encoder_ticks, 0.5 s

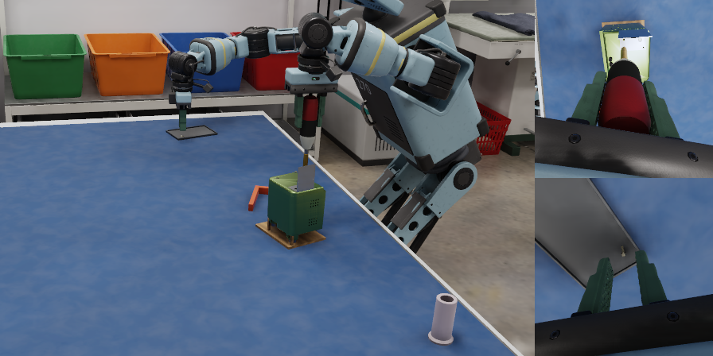R joints 110 32 -87 61 -96 84 37, 645 -281 45, 0 -1 -100, 13 99 -1, 26. L joints 147 65 -98 76 -83 108 -78, 516 508 301, 0 0 -100, 100 -1 0, 37. Torso joints 366. Base. Camera 1120 2019 807, -30 -88 -37, -95 30 5
3303,2415,1055,2747,956,3005,2467,26,3715,2783,934,2916,1107,3282,1158,37,366,0,0,2048

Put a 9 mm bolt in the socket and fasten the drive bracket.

3303,2415,1055,2748,956,3005,2467,26,3711,2783,934,2917,1106,3278,1157,0,366,0,0,2048
